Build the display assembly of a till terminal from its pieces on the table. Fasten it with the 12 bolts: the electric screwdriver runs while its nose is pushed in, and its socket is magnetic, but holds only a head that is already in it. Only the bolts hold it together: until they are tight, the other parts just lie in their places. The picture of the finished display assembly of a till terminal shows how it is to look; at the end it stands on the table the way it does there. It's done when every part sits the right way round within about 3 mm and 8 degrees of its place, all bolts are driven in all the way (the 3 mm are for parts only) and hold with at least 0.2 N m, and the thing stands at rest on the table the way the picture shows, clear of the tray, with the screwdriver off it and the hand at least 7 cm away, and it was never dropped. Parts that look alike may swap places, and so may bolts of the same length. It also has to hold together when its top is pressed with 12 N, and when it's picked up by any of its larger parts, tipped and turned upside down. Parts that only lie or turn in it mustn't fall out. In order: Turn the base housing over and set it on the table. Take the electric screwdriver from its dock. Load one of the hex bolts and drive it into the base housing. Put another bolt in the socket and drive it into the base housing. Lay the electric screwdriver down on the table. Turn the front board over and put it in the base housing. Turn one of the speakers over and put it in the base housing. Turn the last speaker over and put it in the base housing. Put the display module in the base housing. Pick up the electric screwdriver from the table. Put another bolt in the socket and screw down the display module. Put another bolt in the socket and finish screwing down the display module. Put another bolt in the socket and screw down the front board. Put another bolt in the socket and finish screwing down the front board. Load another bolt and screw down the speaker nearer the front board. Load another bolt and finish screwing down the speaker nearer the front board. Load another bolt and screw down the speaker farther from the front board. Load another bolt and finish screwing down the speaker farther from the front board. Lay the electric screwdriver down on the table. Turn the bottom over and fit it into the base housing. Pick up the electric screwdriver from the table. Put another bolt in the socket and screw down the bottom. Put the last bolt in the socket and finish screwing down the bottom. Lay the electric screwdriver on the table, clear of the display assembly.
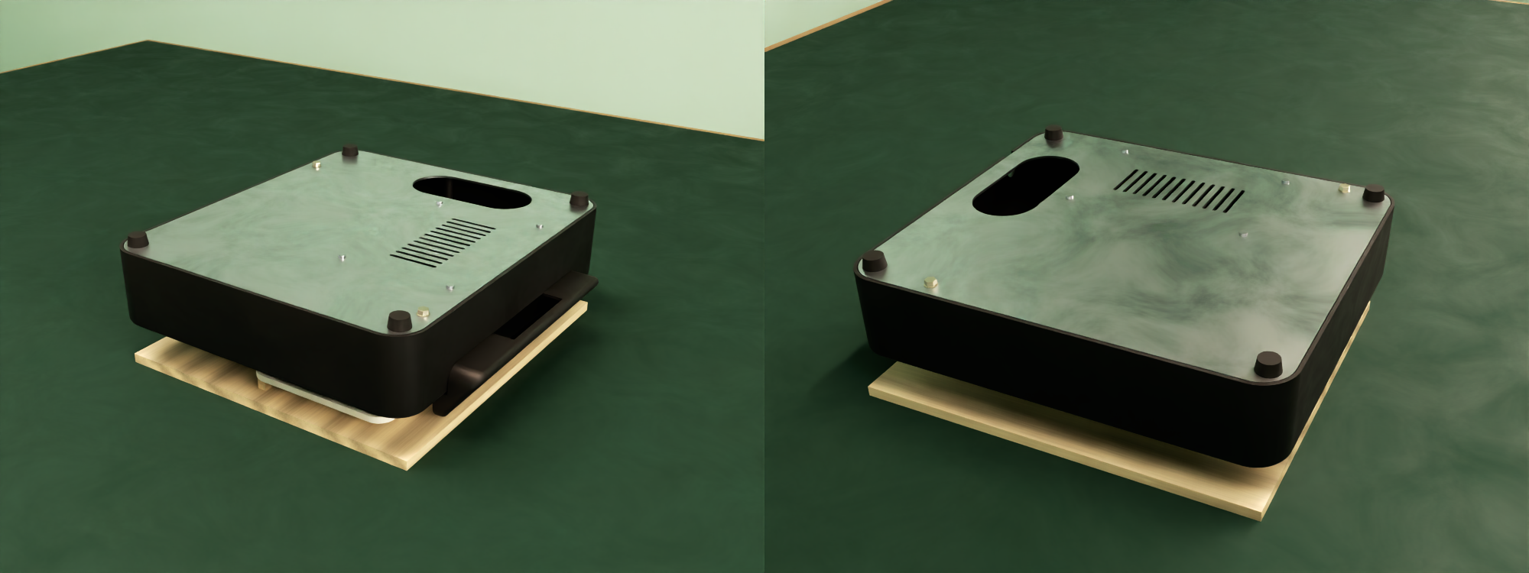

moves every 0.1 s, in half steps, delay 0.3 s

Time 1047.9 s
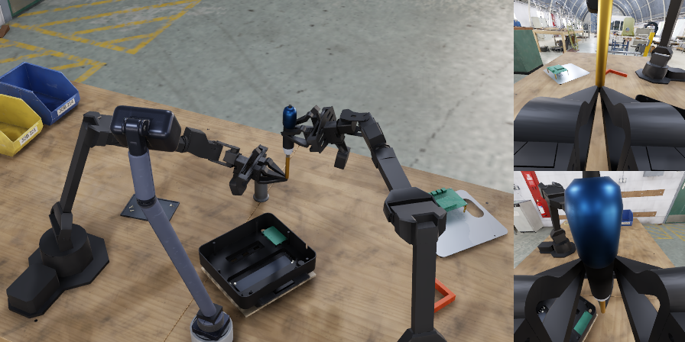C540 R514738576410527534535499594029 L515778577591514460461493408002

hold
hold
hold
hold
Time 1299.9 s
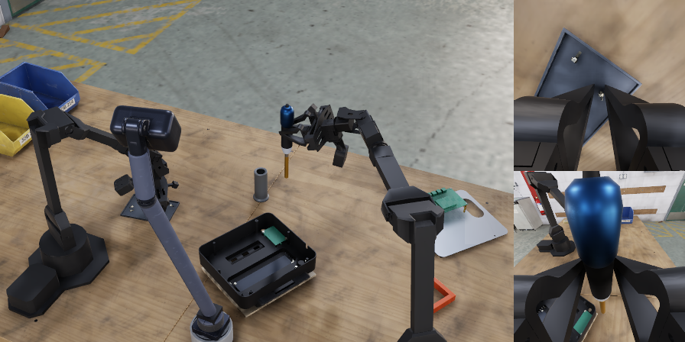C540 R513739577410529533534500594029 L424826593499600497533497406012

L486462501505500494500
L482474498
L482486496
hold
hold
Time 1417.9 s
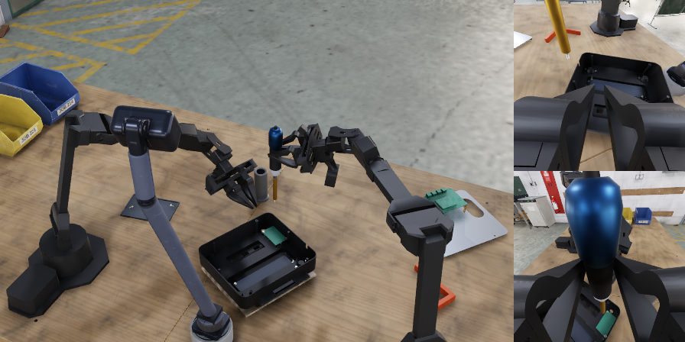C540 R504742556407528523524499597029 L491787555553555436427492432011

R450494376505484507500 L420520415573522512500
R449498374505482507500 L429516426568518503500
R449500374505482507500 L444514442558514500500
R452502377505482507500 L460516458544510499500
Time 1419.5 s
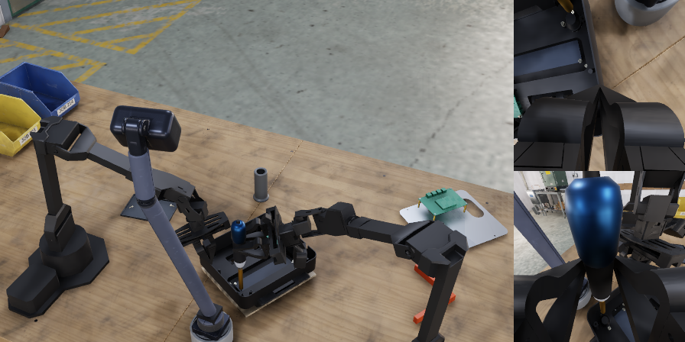C540 R482770508404529498498499600029 L464804526519597488411512456000

R498488500
hold
L502496498
hold
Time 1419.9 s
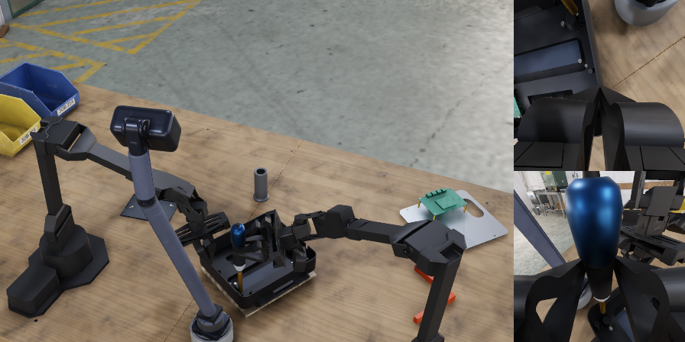C540 R482772508404528498498499600029 L464804526519597488411512456000

hold
hold
hold
hold
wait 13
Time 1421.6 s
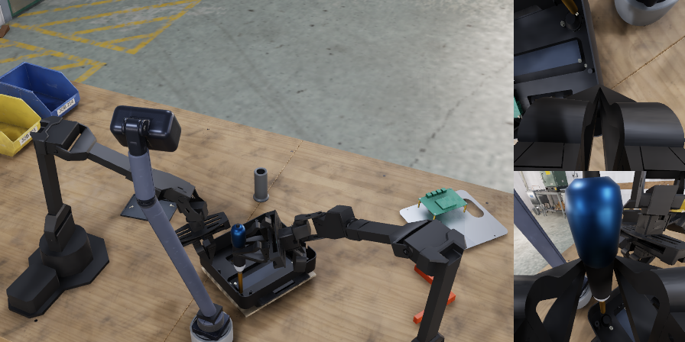C540 R482772508404529498498499600029 L464804526519597488411512456000

hold
hold
hold
hold
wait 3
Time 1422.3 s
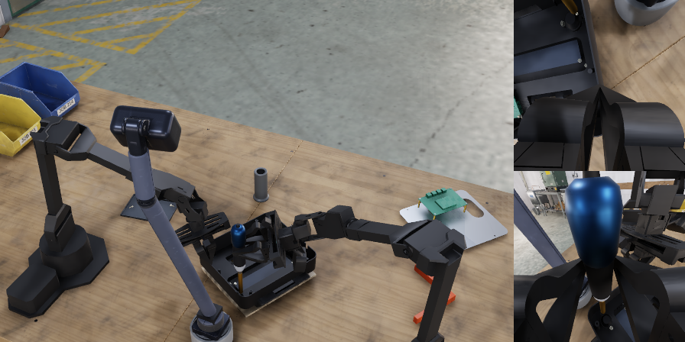C540 R482772508404529498498499600029 L464804526519597488411512456000

hold
hold
hold
hold
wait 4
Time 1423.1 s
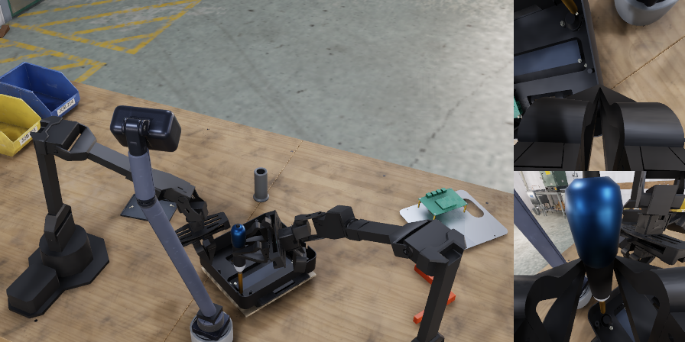C540 R482772508404529498498499600029 L464805526519597488411512456000

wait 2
R498490500 L502490498
R498498498 L502484500
R498502498 L500482500
R498500498 L502482500
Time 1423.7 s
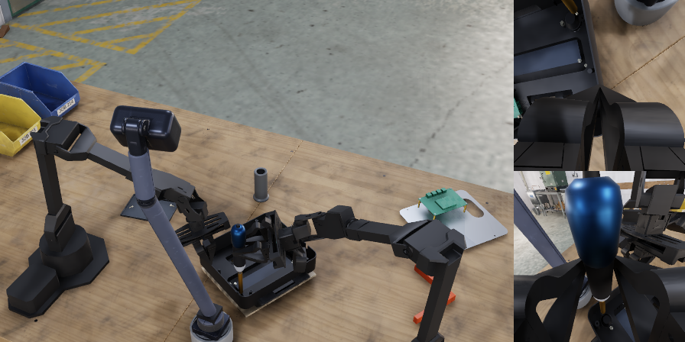C540 R482772508404529498498499600029 L464805526519597488411512456000

R496496498
R496494498
R494494497
R494494499
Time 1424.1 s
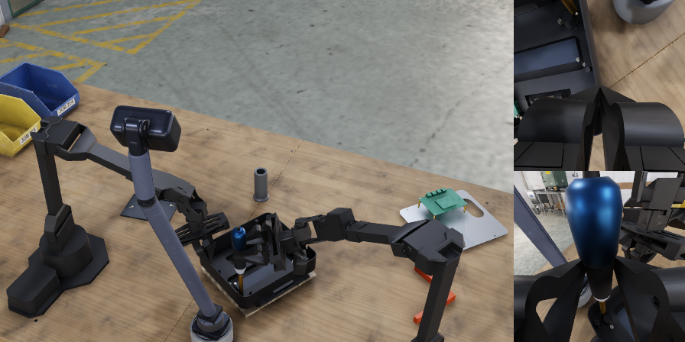C540 R482774508404529499498499600029 L463805526518598489411511456000

R494494499
R496492498
R496490498
R494490495
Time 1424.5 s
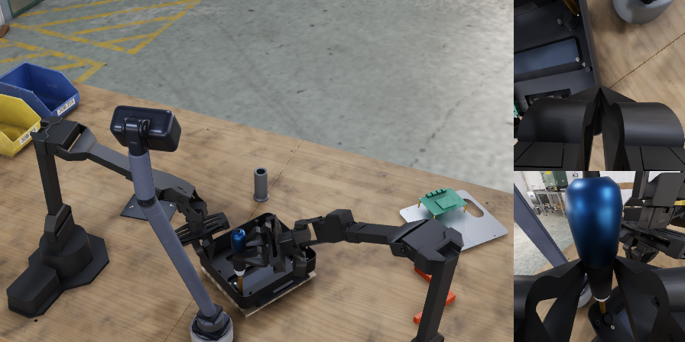C540 R482775507404528498498499600029 L463805526518598489411511456000

R494488497
R494488499
R495486506
R499482514
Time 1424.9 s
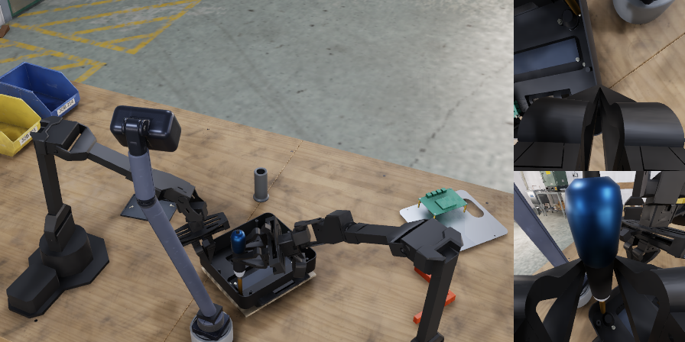C540 R482776507404528499498499600029 L463805526518598489411511456000

R498480516
hold
R495476510
R492476503
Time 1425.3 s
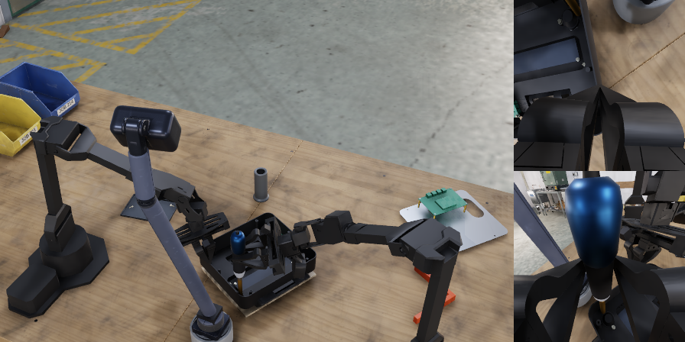C540 R482776507404529498498500600029 L463805526518598489411511456000

hold
hold
hold
hold
hold
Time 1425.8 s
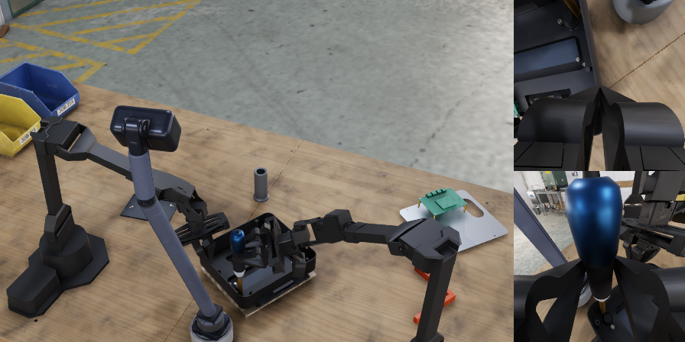C540 R481776508404529498498500600029 L463805526518598489411511456000

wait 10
R494478503
R493480505
R494478503
R494476501
hold
hold
R495478506
R499482512
R499482514
hold
R497476506
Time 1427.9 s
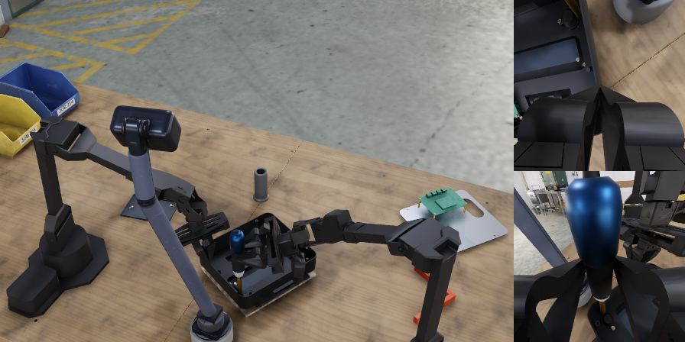C540 R481776508404529498498500600029 L463805526518598489411511456000

R496474496
R497472494
hold
R498476500
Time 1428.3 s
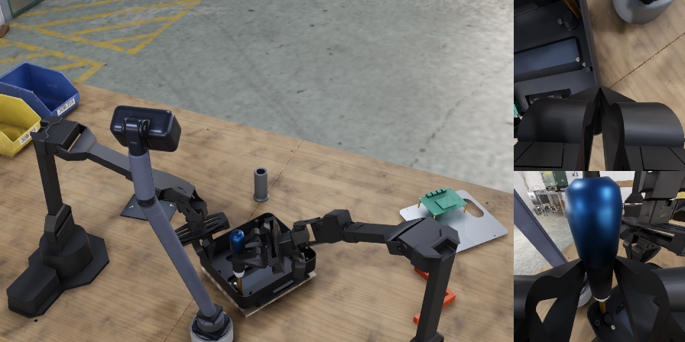C540 R481777508404529498498501600029 L463805526518598489411511456000

R499480510
R499482512
hold
R499480510
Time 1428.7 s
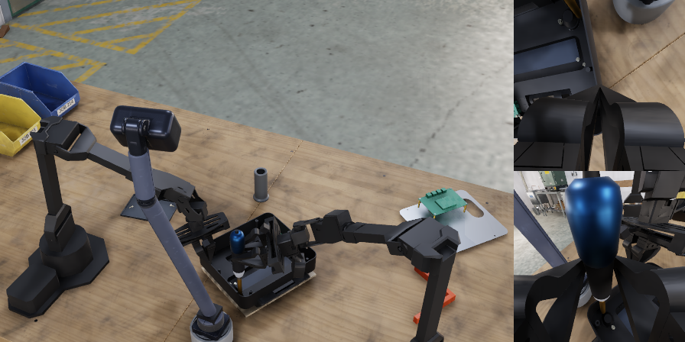C540 R481777508404529498499501600029 L463805526518598489411511456000

R499478508
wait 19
R499478506
R498476504 L506482499
R500480500
R502486496
R505490494 L508482499
R505492494
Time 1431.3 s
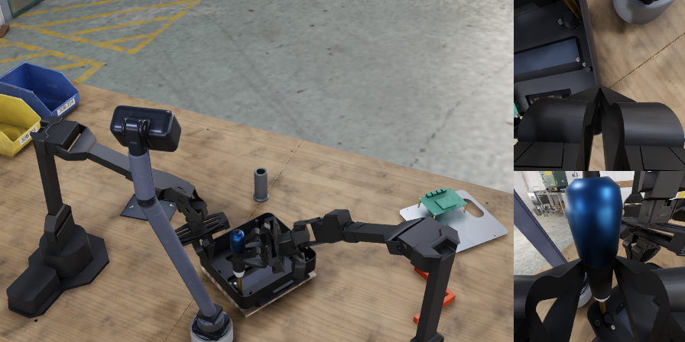C540 R481777508404529498498501600029 L463804526518598489411511456000

R505494494
R504496496
R504496496
R504496496
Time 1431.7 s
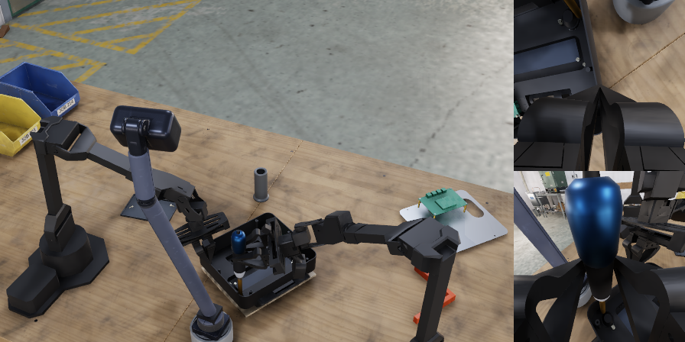C540 R482777508404528499499501600029 L463804526518598489411511456000

R504498496
R502498496
R502500496
hold
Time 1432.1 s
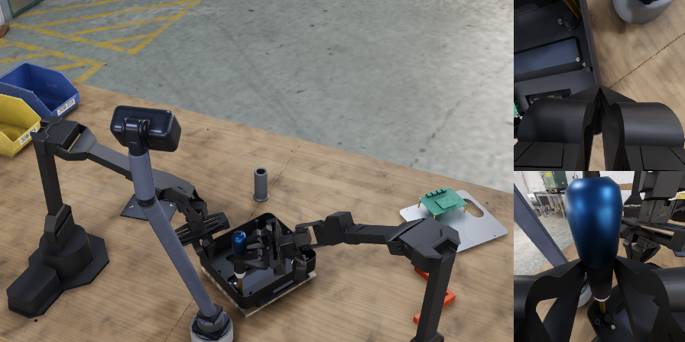C540 R482777508404527499499500600029 L463804526518598489411511456000

R503500494
hold
R502502496
R500504500
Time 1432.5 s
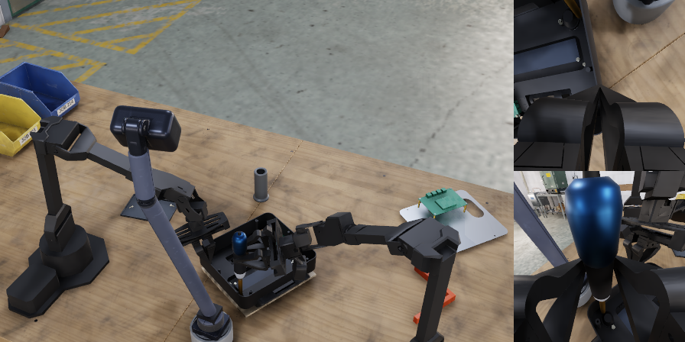C540 R482777508404527499499500600029 L463804526518598489411511456000

R502504500
R502506498
R504506496
R504508496
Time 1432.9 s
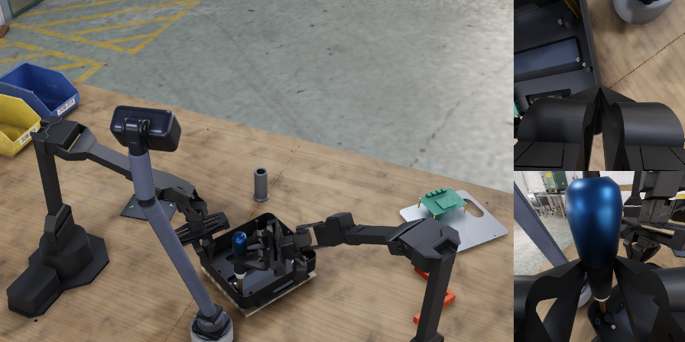C540 R482777508404527499499499600029 L463804526518598489411511456000

R502510496
R502512498500500496500
R500514502
R498514504498500496500
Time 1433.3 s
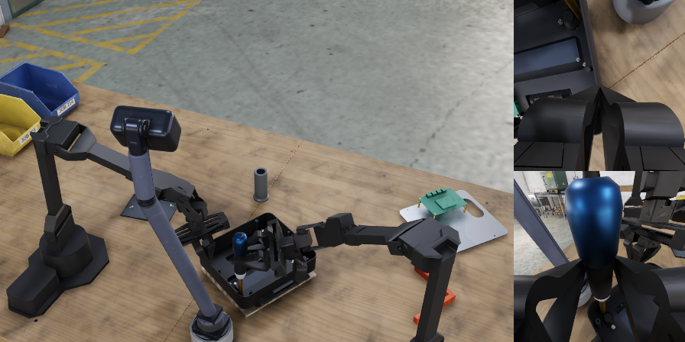C540 R482778507403526499499499600029 L463804526518598489411511456000

R498512504499500494500
R498510504
R498512502499498494500
hold
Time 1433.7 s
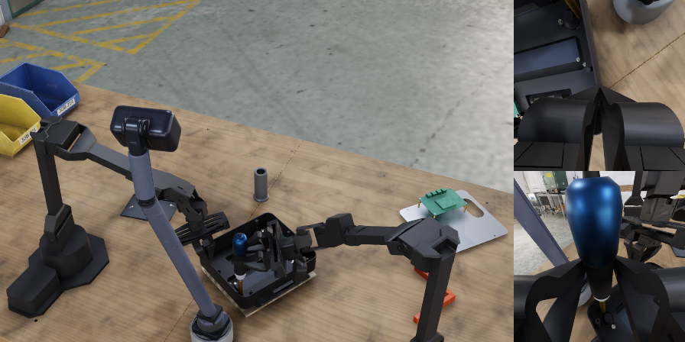C540 R482778507404526499499499600029 L463804526518598489411511456000

R498514502499498494500
hold
R498514500
R498514500501500494500
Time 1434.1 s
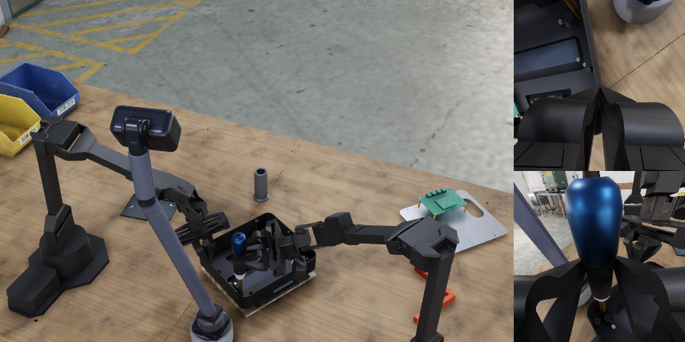C540 R482778508404528499498500600029 L463804526518598489411511456000

hold
R498514500501498492500
hold
R500514500501498494500
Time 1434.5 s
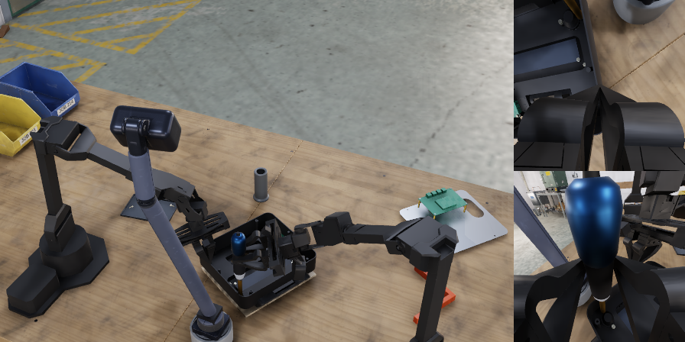C540 R482778508404528499499501600029 L464804526518598489411511456000

L508488499
L508498499
L510506499
L508510499500500496500
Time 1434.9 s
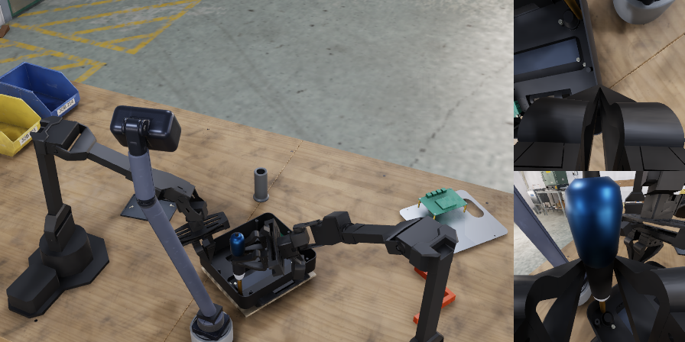C540 R481779508404529498498500600029 L464804526518598489411511456000

L502512500
L498512500502500500500
L496510500
hold
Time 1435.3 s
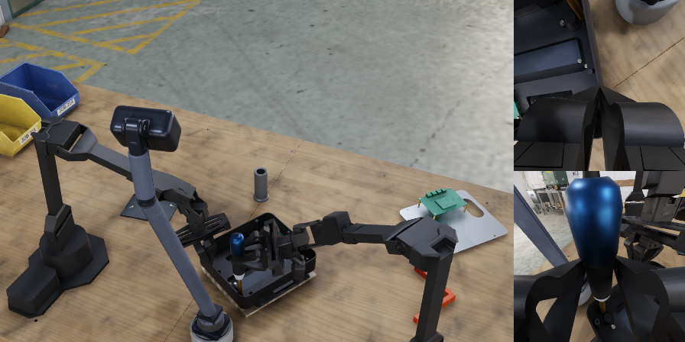C540 R481779508404529498498500600029 L464806526519597489411512456000

hold
hold
hold
hold
hold
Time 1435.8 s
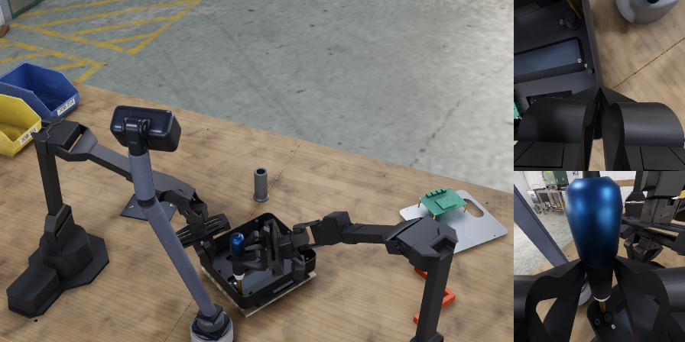C540 R481779508404529498498500600029 L464806526520597489411513456000

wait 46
R502504500502500498500
R504486498504502502500
R502466498507502507500 L496508500500500502500
R500446500511502511500
R496438502511500511500
R496432502
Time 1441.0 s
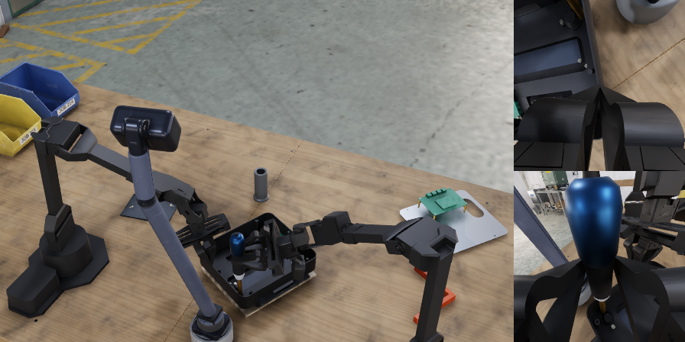C540 R481778508404529498498501600029 L464806526520597489411513456000

R498426502
R498430502509500509500
R498432500 L500492500500500500500
R498422498505500507500 L506458499498500496500
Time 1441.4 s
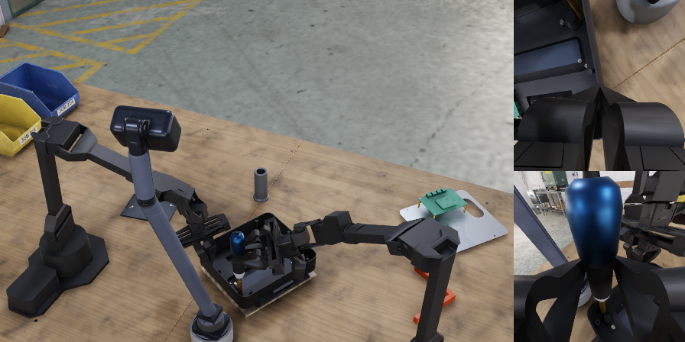C540 R481777508404529498498500600029 L464806526520597489411513456000

R506402501510498505500 L512430505493498493514
R521384510520496500500 L518408520483496492506
R544386527533492491500 L530404545469492491506
R571414554550490479500 L536416576454486497500
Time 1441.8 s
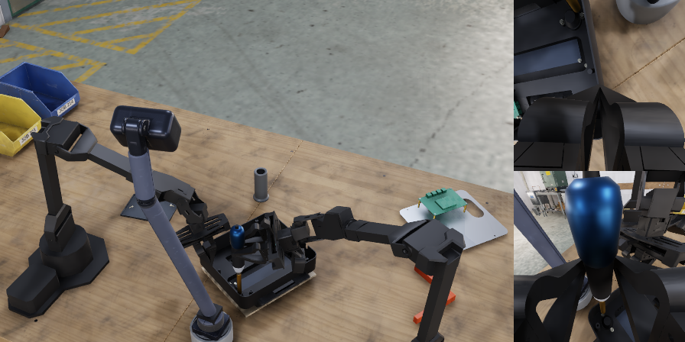C540 R481771508404528498498500600029 L464806526519598489411513456000

R591454574561486470500 L542424599444480498500
R603490589566484463500 L545424613436478495500
R607508593565482458500 L546426617435476491500
R605518597561480456500 L546422617433476483500
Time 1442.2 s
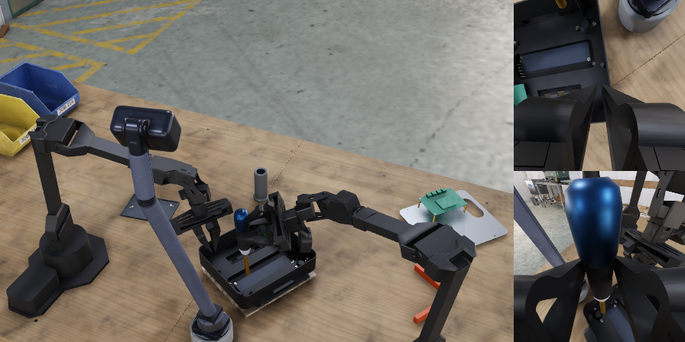C540 R486760511406535498494490599029 L467796531519595477412506453006

R603526595557480456500 L546420615434474473500
R601526593555478455500 L549420614437474465500
R601528591551478455500 L550420616440470456500
R601530591547476453500 L550420620445466450500
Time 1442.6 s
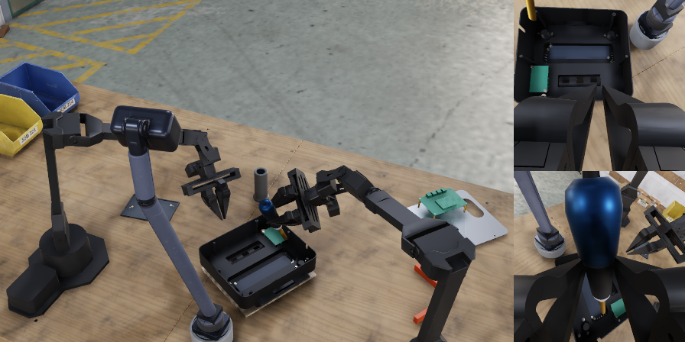C540 R503763525417556504478460589029 L473786550525582448419489443006

R601536591543476452500 L550422622450462443500
R603544593541474452500 L548426623454458439500
R603550593539474452500 L545426625460454436500
R603552593535474451500 L543426625465450434500
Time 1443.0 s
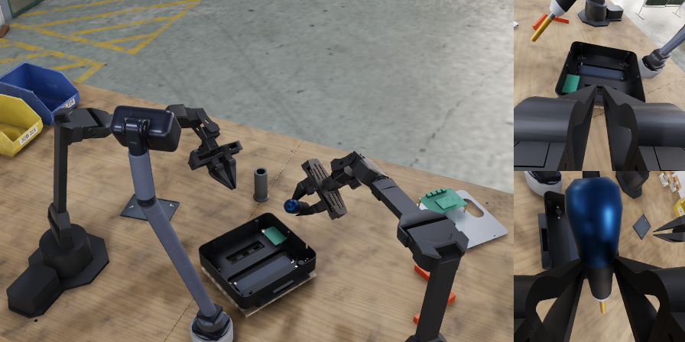C540 R520771539434574512454447572029 L480776569548554430425483436006

R601554595533476451500 L536432618470450437500
R599556597529474451500 L528440603475454445500
R597560596527474451500 L520450580480464458500
R597562592523474450500 L512462558485474470500
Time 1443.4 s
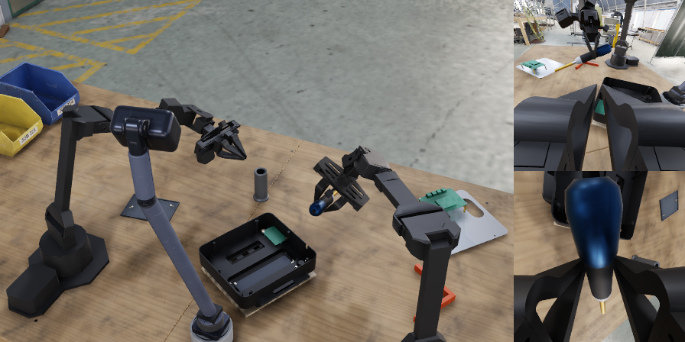C540 R537782552454587518430452552029 L488766588576517437438490422006

R596564586521474452500 L506472535490484481500
R592562582519476454500 L502482520495492487500
R581558575516478457500 L501488510
R564552565516484465500
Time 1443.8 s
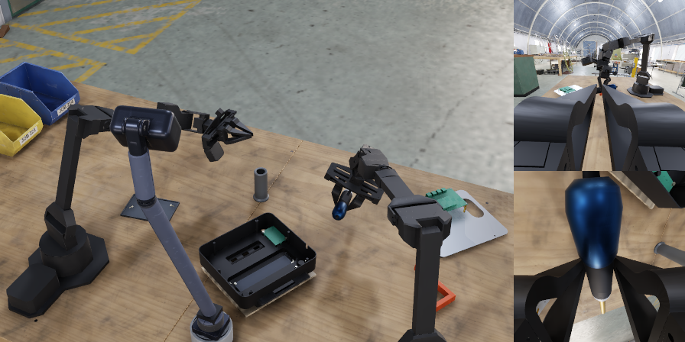C540 R552795565477594524412469535029 L492759602588489454454494412006

R543552549513488475500
R525556529510492485500
R514554516507496493500
R510546505
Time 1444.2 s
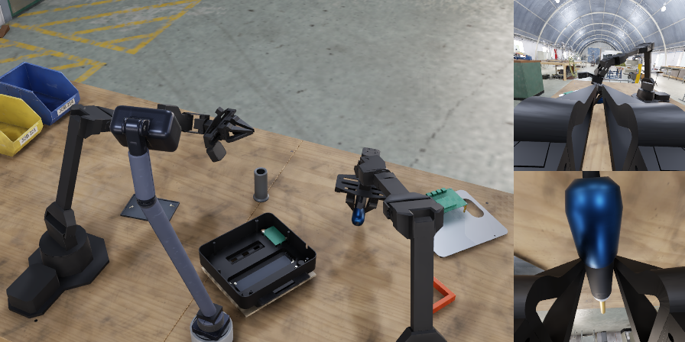C540 R566809575497596527403491522029 L492759605589485458456494410006

R508528505
hold
hold
hold
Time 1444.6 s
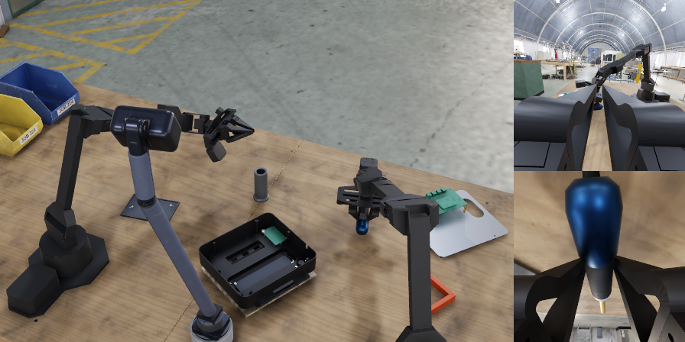C540 R569820578502596528402496519029 L492759605589485458456494410006

hold
hold
hold
hold
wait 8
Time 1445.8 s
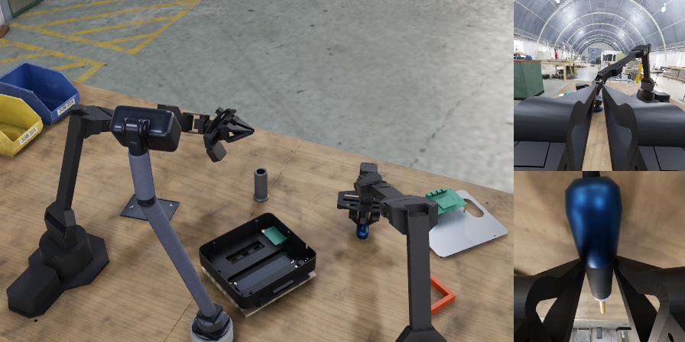C540 R569823577502596528402497519029 L492759605589485458456494410006

hold
hold
hold
hold
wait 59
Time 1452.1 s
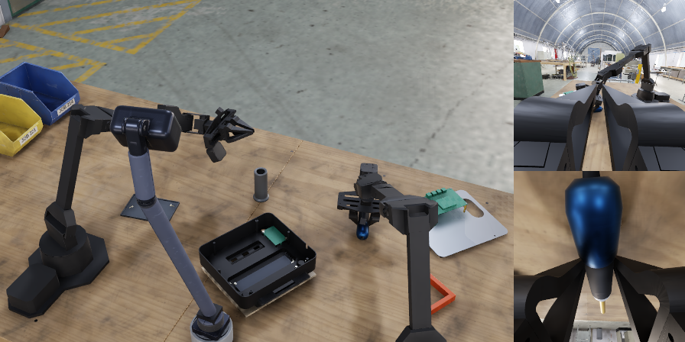C540 R569823577502596528402497519029 L492759605589485458456494410006

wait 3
R501484510
R501492510
R501500512504500500500
R499504510
R499502508
R499494508
R499492506
R500492504
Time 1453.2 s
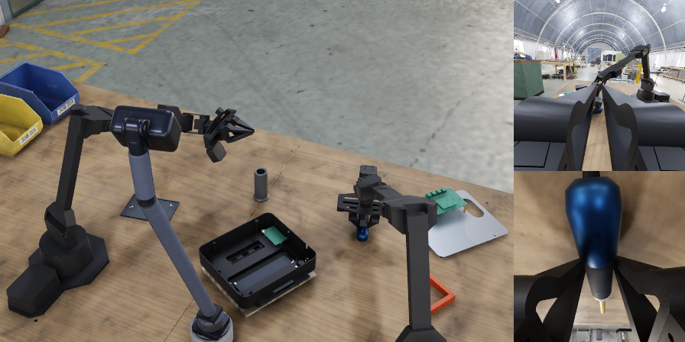C540 R569825577502596528402497518029 L492759605589485458456494410006

R500492504502500500500
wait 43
R500492504502500500515
hold
hold
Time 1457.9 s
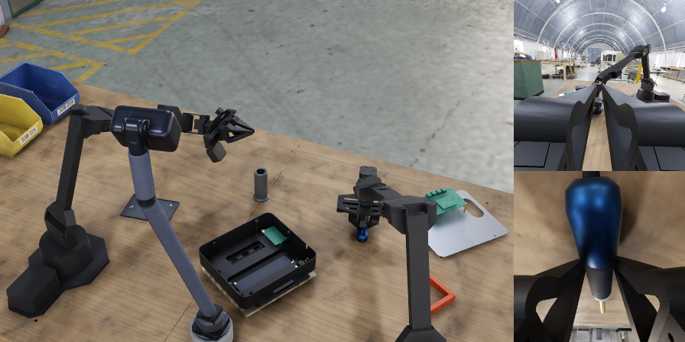C540 R569826578502596528402497518029 L492759605589485458456493410006

hold
hold
R499468508506500501500
R499434514508500501500
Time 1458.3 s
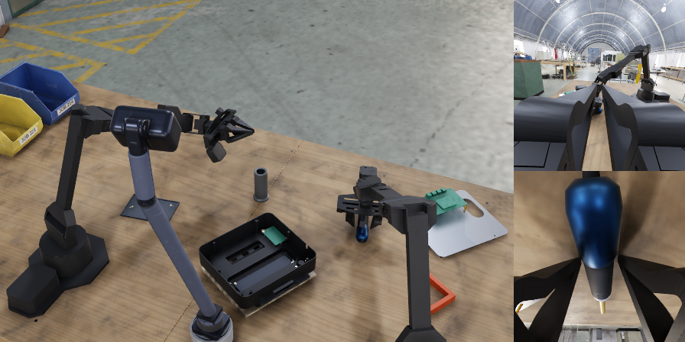C540 R569826578502596528402497518044 L492759605589485458456493410006

R502404516510502501500
R510380521512506501506
R534374524512516503500
R568384525508530503500
R602402528504544502500
R626418531502556502500
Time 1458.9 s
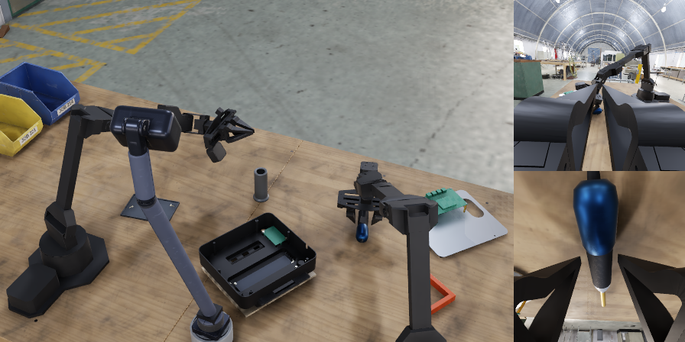C540 R569820578502596527402497519044 L492759605589485458456493410006

R636432530500560502500
R636448526498562502500
R638458526498564500500
R638460528498566500500
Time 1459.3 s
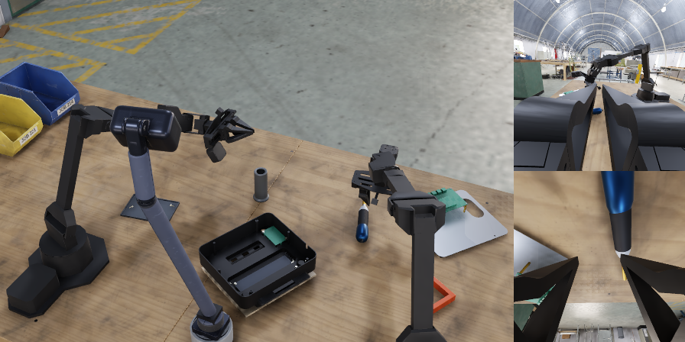C540 R582808581507596526408496539050 L492759605589485458456493410006

R638468530500566500500
R636478528500564500500
R620496524502554498500
R594516520502540498500
